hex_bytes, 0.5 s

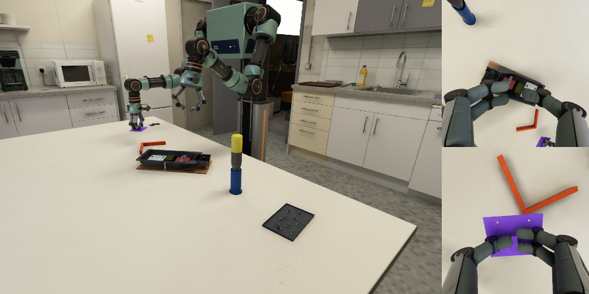R -451 371 1281, 1 100 -1, -16 -1 -99, 3, tips 0 -12 129, 12 9 130, -12 9 130. L -130 195 931, -19 97 -16, -95 -22 -24, 18, tips 0 18 129, 12 -17 130, -12 -17 130. Base. Camera 1221, 0 35 94, 100 0 0

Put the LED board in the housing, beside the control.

8068017FD800800800FFF8008008008008008008008008008027FD800800800800DB6800800800800800800800800800919F077FF
